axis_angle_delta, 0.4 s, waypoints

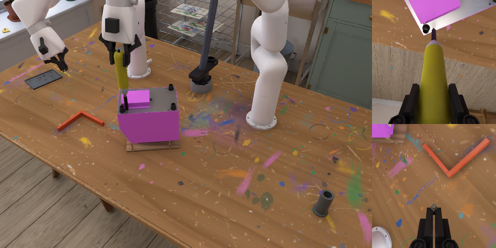R 419 -405 199, 0 56 -83, 70 -59 -40, 2. L 489 -6 402, 25 7 -97, -26 97 0, 34. Camera 1132 648 928, -63 -41 -66, -55 84 1

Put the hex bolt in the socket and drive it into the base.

right position: 0.6 7.8 2.5; rotation: 0.22 -0.60 0.77 32.6; gripper: 0.0
left position: 0.0 0.0 -0.3; rotation: -0.59 0.77 0.24 0.1; gripper: 0.0
